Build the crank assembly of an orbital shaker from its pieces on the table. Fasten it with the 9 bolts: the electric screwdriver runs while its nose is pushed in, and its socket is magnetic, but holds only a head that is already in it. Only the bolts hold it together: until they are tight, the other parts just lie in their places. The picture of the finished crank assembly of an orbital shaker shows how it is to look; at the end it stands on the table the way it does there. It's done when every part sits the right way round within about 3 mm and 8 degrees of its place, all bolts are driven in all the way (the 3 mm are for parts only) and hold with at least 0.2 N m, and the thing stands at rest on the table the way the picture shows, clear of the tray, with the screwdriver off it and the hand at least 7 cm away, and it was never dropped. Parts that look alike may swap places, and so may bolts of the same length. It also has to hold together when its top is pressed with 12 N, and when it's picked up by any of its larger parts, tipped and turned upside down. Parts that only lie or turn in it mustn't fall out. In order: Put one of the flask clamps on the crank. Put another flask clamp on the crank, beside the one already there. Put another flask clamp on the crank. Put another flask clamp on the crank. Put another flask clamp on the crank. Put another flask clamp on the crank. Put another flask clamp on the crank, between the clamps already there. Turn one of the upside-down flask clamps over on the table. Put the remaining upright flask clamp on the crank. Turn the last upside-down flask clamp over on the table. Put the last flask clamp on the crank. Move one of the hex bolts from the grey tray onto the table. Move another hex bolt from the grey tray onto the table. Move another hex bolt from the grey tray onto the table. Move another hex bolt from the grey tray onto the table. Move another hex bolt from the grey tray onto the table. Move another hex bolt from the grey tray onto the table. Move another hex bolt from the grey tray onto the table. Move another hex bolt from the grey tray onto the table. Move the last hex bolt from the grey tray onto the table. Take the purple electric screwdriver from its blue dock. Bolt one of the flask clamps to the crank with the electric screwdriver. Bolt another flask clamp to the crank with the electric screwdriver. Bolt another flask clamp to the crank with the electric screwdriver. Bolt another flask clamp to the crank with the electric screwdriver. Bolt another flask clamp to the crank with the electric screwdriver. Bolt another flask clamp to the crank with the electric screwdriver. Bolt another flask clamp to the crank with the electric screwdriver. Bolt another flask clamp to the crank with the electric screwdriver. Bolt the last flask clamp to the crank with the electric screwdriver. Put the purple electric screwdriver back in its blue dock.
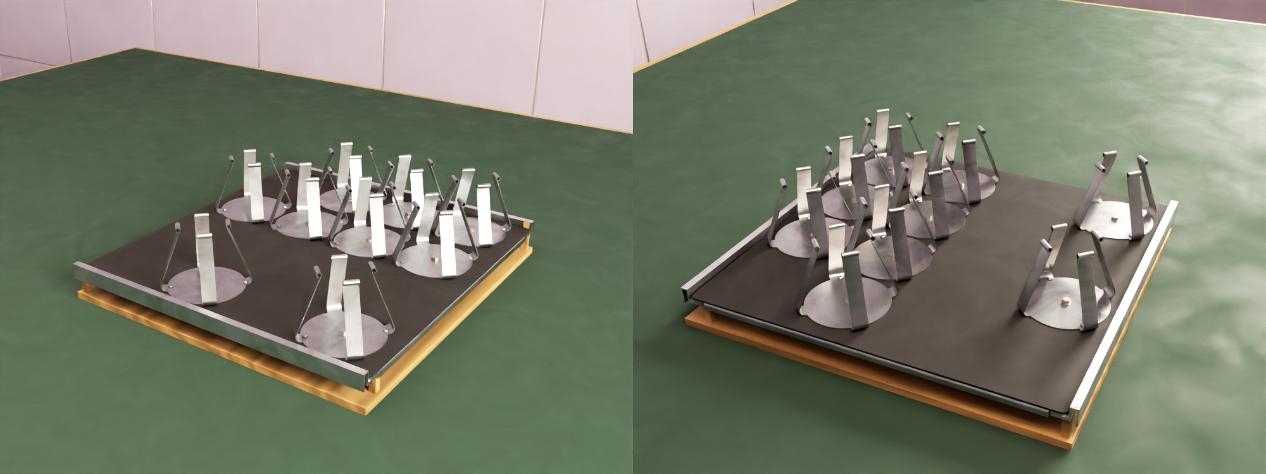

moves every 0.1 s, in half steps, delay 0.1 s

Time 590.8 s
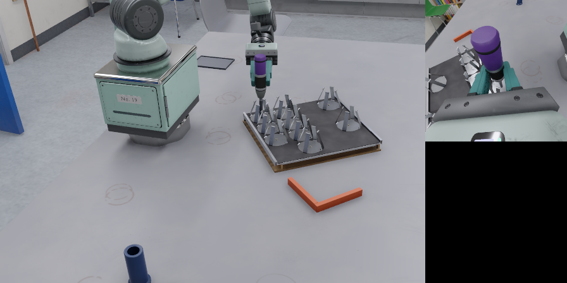C532 R525668594488549414401499513032e511561632

hold
R500496498
R500486498
R500472498
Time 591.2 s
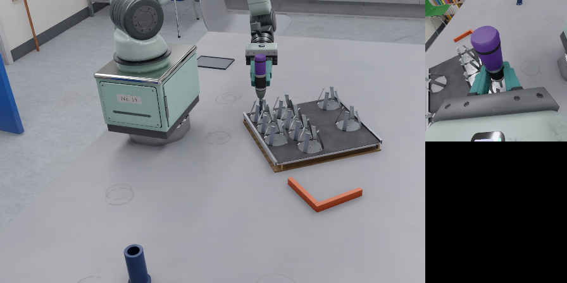C532 R525667594488549414401499513032e511561632

R500460496
R500456496
R500464496
R500476498
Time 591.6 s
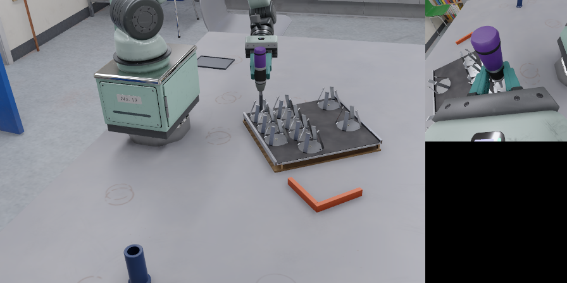C532 R525660593488550414401499513032e507554629

hold
hold
hold
hold
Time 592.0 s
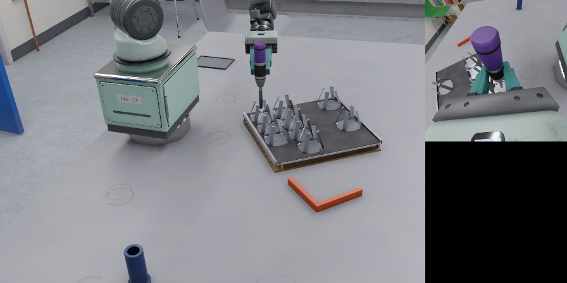C532 R525658593488550414401499513032e506553628

hold
R500498500
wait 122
R500498500
R500484500
R498466500
R496448494
R491438485498502500500
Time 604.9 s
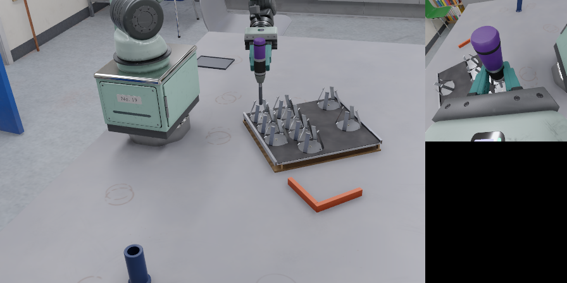C532 R525652593488550414401499513032e503548626

R479450462498508500500
R465472437500514500500
R453488413500518500500
R449496406498520500500
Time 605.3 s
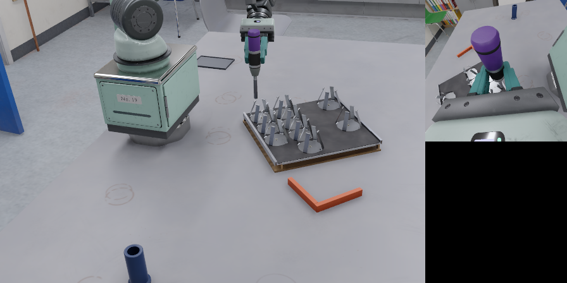C532 R519645581482550415402500521032e499541619

R446498400498520500500
R446496400500520500500
R448496400500520500500
R448496400500520500500
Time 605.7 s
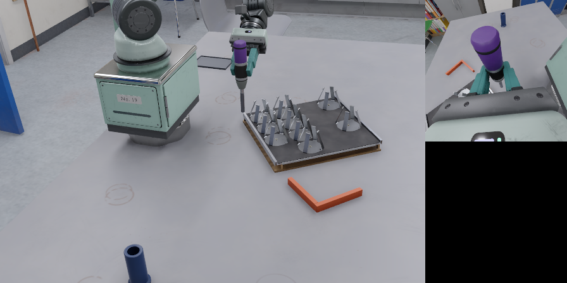C532 R508645560469550419406500535032e500539609

R450498402500520500500
R450500402498520500500
R450500402498520500500
R446496400500520500500
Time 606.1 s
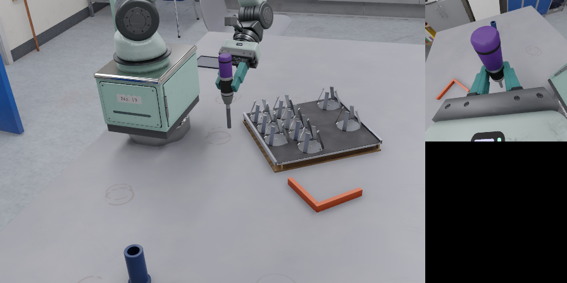C532 R499645542459550423412500547032e501538601

R446494400500520500500
R446494400498520500500
R450494400498518500500
R450492396500520500500
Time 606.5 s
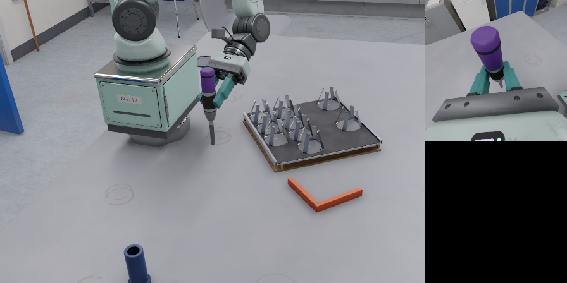C532 R488645522449550430419500559032e502539588

R448492396500520500500
R448494400498518500500
R450494400498518500500
R454496399498520500500
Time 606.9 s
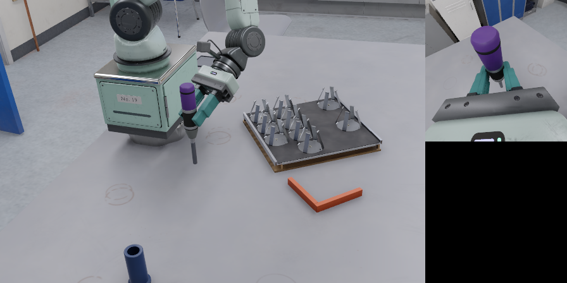C532 R477644501440550438428500570032e502541574

R452496395500520500500
R448496394500520500500
R450494396498520500500
R452494399498520500500
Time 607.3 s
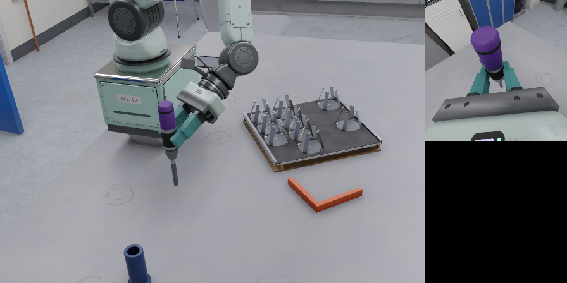C532 R465643477430550449441500581032e500548555

R453496405498518500500
R450498402500518500500
R450500402500518500500
R450500404500520500500
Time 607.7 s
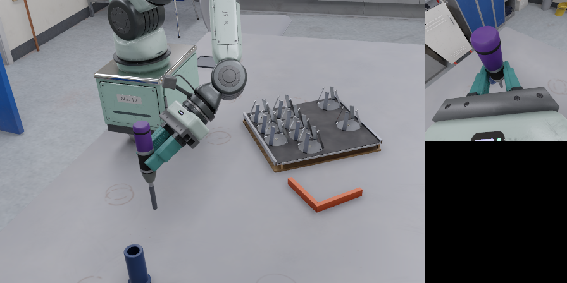C532 R457643459425550458451500587032e497553543

R455508415498516500500
R467516432498512500500
R481524457498508502500
R488528477
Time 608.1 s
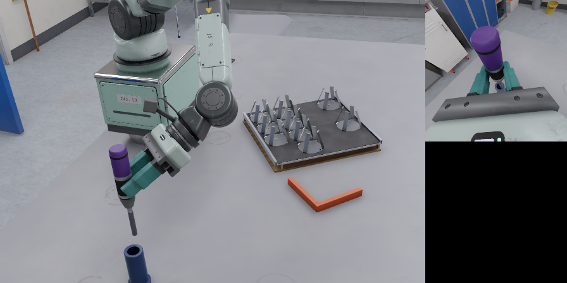C532 R448646443420550467462500593032e490566526

R497522490500500500500
hold
R502500500
hold
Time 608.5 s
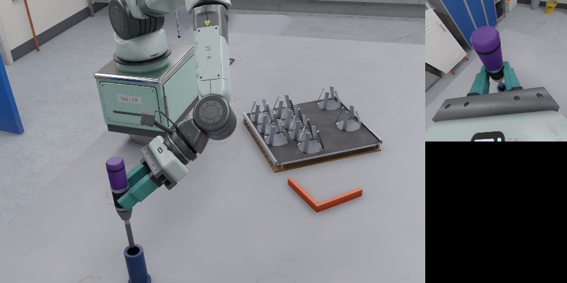C532 R448649441420550467462500593032e490569525

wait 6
R500504500
R500518500
R502534502
R502548502
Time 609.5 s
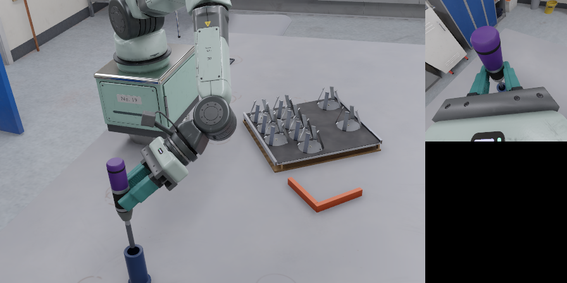C532 R448651441420550467462500593032e491571524

R502558500
R500564500
R500562500
R500546500
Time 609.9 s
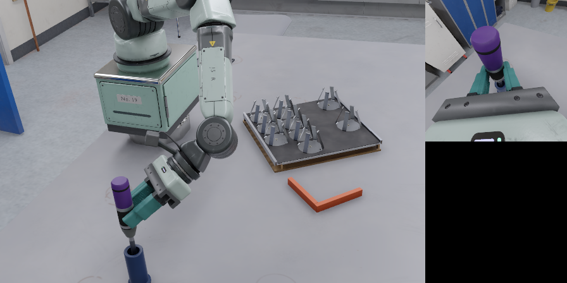C532 R448663442420550467462500593032e493580521

R500532500
R500522500
R500518500
R502514500
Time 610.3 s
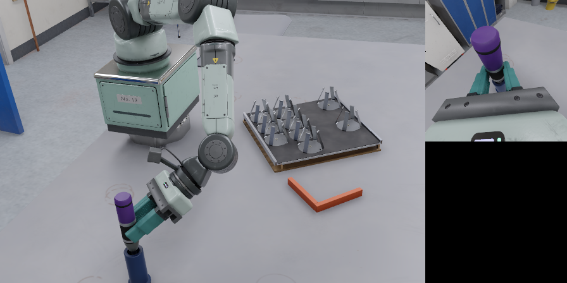C532 R448670442420550467462500593032e493584520

R502510500
R500506500
hold
hold
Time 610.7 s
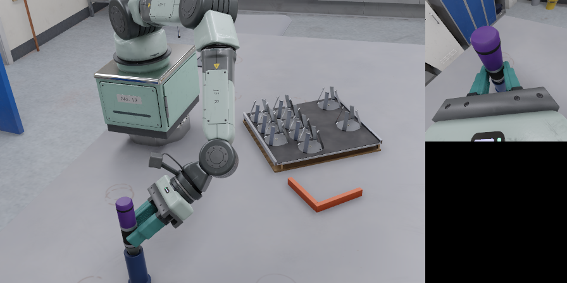C532 R448672441420550467462500593032e494586519

hold
hold
R502498500500500500534
hold
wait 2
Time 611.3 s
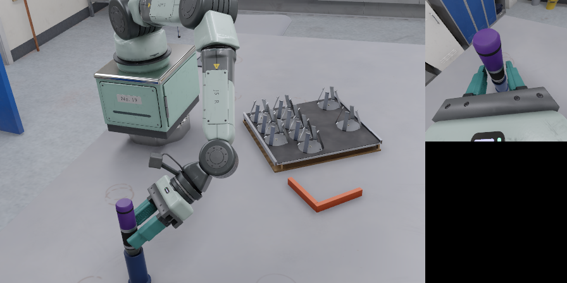C532 R448672441420550467462500593049e494586519

hold
hold
hold
R508494503
R523486508
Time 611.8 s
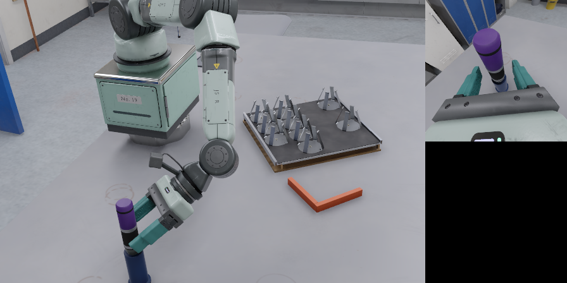C532 R448672442420550467462500593066e494585519

R541474517
R552466522500500500514
R558448522
R556434518
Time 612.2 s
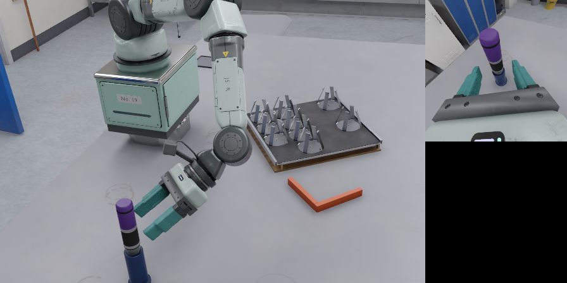C532 R457666445420550467462500592067e496582523

R541432513
R529438512
R515456509
R510472505
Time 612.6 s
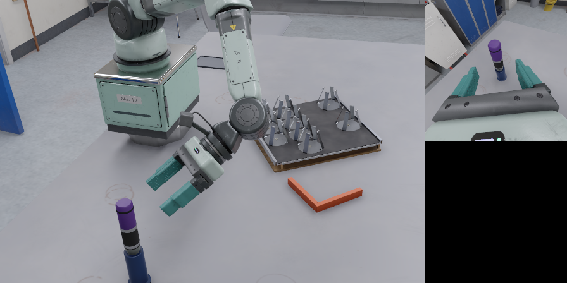C532 R464653448420550467462500592080e498573528

R504488502
R502496500
hold
hold
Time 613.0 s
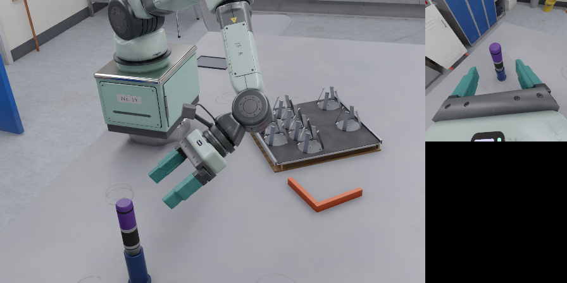C532 R465651448420550467462500592080e498570530

hold
hold
hold
hold
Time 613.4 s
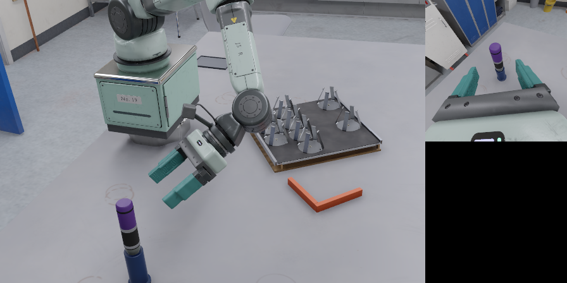C532 R465651448420550467462500593080e498570530

hold
hold
hold
hold
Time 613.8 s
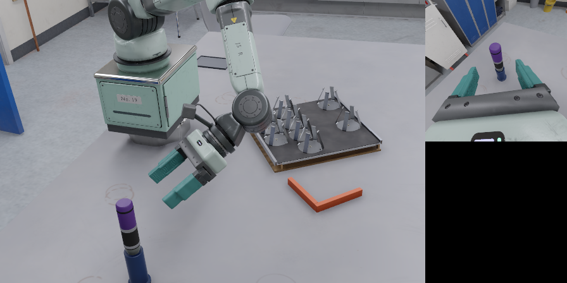C532 R465651448420550467462500593080e498570530

done
